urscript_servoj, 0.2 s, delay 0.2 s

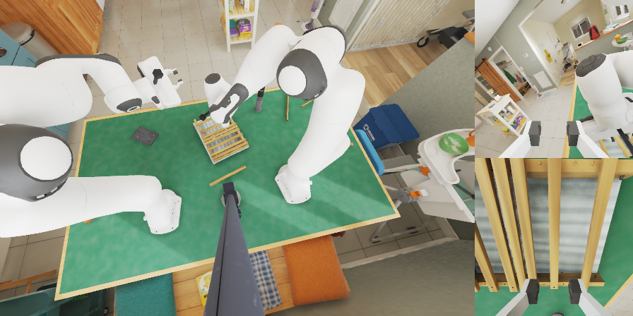R joints 22 19 17 132 -12 29 -58, 462 -22 105, 0 0 -100, 96 28 0, 34. L joints 6 -15 4 150 113 70 -169, 507 124 379, 34 -94 1, -81 -30 -50, 30. Camera -105 -11 887, 35 -7 -93, -21 -98 0
servoj([0.3849, 0.3391, 0.2963, 2.3101, -0.2013, 0.5117, -1.0176]) # right
rq_move(145) # right
servoj([0.1083, -0.2577, 0.0725, 2.6214, 1.9776, 1.2263, -2.9547]) # left
rq_move(158) # left

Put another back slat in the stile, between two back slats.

servoj([0.3783, 0.3282, 0.3009, 2.3087, -0.1937, 0.5250, -1.0261]) # right
servoj([0.1085, -0.2583, 0.0729, 2.6214, 1.9776, 1.2251, -2.9539]) # left
